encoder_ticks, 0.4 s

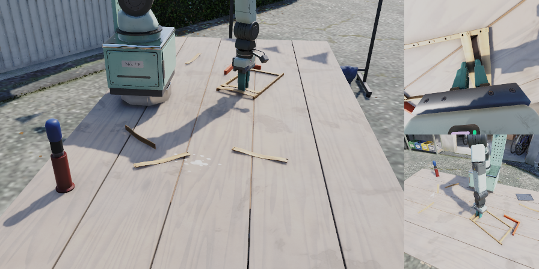R joints -9 54 8 120 -46 9 -97, 374 76 27, 0 0 -100, -41 -91 0, 18. Camera 402 -1425 634, -11 87 -48, 99 13 0
1949,2661,2143,3414,1524,2155,947,18

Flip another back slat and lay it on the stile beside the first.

1942,2663,2136,3416,1523,2148,952,15
